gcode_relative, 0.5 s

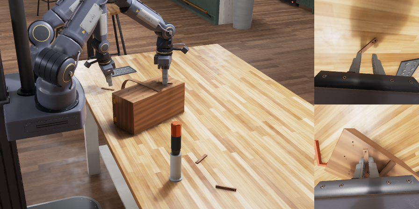R 534 -18 935, 1 -1 -100, -47 -88 0, 10. L 376 358 804, 18 21 -96, -5 98 20, 26. Base. Camera -86 -1660 1673, 30 85 -44, 94 -34 -1

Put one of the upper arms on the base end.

T1 G91 G1 X-0.4 Y0.3 Z-4.8 A0.0 B0.0 C0.0 S0.0
T2 G91 G1 X8.0 Y-7.4 Z-10.8 A-8.8 B9.3 C-35.3 S25.9
